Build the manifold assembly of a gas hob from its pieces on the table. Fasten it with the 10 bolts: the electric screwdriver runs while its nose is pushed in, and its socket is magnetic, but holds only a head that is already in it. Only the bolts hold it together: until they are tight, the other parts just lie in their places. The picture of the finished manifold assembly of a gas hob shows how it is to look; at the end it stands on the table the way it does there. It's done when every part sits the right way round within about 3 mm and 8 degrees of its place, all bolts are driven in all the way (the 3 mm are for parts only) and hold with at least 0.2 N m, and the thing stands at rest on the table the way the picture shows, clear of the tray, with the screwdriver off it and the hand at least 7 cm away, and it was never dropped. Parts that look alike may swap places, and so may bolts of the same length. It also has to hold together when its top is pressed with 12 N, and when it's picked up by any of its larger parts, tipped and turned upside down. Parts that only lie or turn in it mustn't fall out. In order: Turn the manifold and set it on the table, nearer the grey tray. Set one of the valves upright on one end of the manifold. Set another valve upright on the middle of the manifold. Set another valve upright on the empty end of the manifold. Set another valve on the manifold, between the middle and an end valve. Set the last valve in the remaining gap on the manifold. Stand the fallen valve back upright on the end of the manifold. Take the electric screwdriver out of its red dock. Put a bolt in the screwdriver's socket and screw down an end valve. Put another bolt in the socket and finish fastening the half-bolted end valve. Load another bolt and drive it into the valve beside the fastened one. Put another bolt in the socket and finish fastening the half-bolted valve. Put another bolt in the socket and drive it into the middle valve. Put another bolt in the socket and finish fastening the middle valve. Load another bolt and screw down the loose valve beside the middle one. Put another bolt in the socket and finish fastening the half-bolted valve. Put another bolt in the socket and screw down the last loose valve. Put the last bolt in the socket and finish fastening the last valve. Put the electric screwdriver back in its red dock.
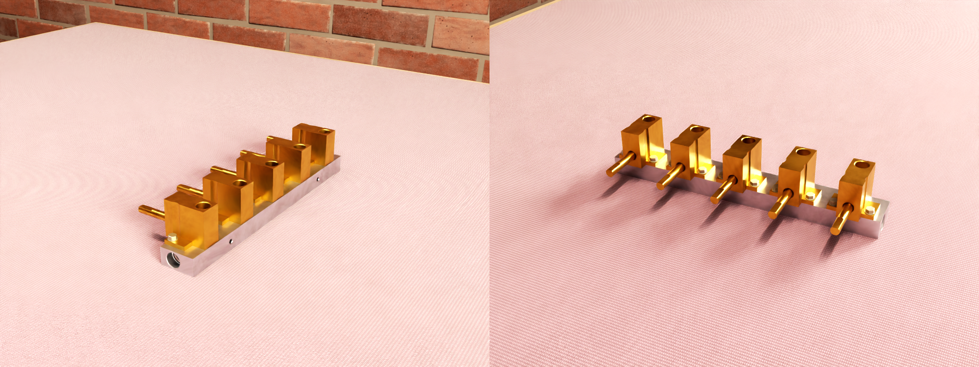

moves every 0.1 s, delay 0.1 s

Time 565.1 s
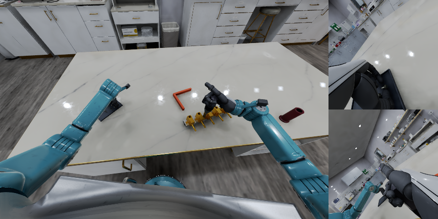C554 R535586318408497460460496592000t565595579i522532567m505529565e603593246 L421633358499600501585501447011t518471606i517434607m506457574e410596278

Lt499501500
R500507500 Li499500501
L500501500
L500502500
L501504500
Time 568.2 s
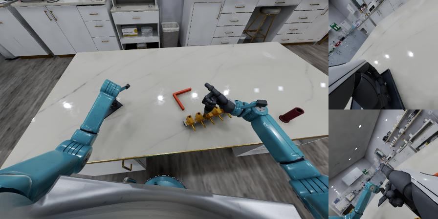C554 R535586318408496460460496592000t565595579i522532567m505529565e603593246 L420634358500600501585501447000t518460604i519446606m507455563e419600275

L500498500499500500500t501489495i502511494
L500494500t501491496i502510495m500500499
L500489500t501493497i501508496m499500500
L500487501t501492496i501508495
L500489501t502491495i502509494m500500501
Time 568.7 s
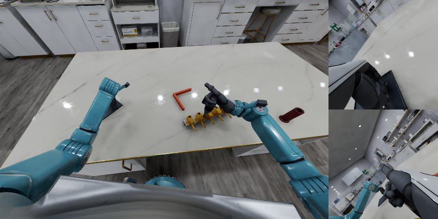C554 R535586318408496460460496592000t565595579i522532567m505529565e603593245 L421630357500600500585500447000t517460605i519447607m506455563e419600276

L500493500
Lt502490494i502510493
hold
Lt502489494m500500499
hold
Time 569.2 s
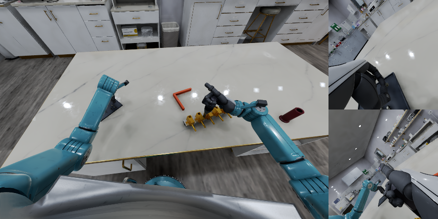C554 R535586318408496460460496592000t565595579i522532567m505529565e603593245 L421628357500600500585500447000t518460605i520447607m506455564e419600277

Li502511492
hold
Li502511492
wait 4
R500504500 L501500500500501500500
R500503500 L503499500500503499500
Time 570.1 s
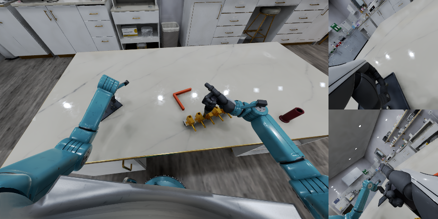C554 R535586318408496460460496592000t565595579i522532567m505529565e603593245 L421628357500600500585500447000t518459605i519447607m506455563e419600277

R499500499499500501500 L506497499499506499500
R499496499 L510495497499510498500
R499491499500500501500 L513494495499513497500
R498484500500500500500 L516493494499516496500
R496476498502499499500 L518492493499518495500
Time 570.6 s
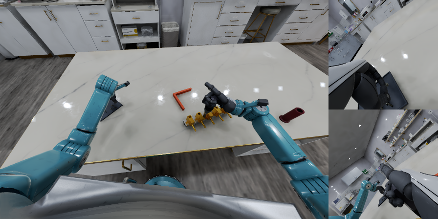C555 R534584318408496460460496592000t565595579i522532567m505529565e604592245 L425626355503600499575497434000t518459605i519447607m506455563e417600274

R493476494504497498500 L519493493498519495500
R490479491507496496500 L519494493498519495500
R486484489510493495500 L519495494499519495500
R483489486513491493500 L518496494499518495500
R481492484514490492500 L518498493498518495500t502490494
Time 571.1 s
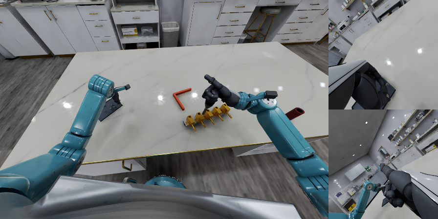C554 R529574314412506453452488587000t565595579i522532567m505529565e605590249 L436622352510599494547490412000t518459605i519447607m506455563e414600272

R481496482514490492500 L519498493498519495500e492498498
R480501481515490492500 L519498494499519495500
R480506482515490492500e498497510 L519498495499518495500
R480510483515490492500 L518499494499518495500
R481512483515490492500 L518499493498519496500
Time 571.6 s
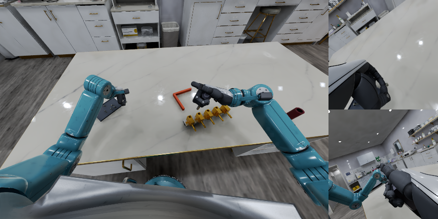C555 R519575304424532443435476572000t565595579i522532567m505529565e604588255 L446621348515598487514485402000t518459605i519447607m506455563e411600271

R480513481514490492500 L518499493498519496500
R480515481515490492500 L519499493499519495500
R480518481515490492500 L519500494499518495500
R480520481515490492500 L519501494498518495500
R480522481515490492500 L519502494498518495500
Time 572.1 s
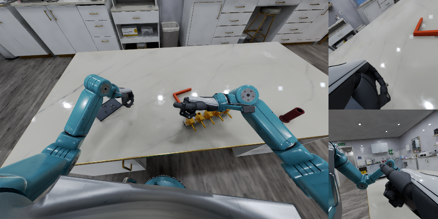C554 R509585294441556442420470551000t565596579i522532567m505529565e600590259 L456621344516596479479482404000t518459605i519447607m506455563e411599273

R480525480515490492500 L519501494499519495500
R480529480515490492500 L519502494499519495500
R480533480515491492500 L519502494498518495500t502490495
R480538481515491492500 L519502494498518495500
R480540481514491492500 L519502494499519495500i503511491
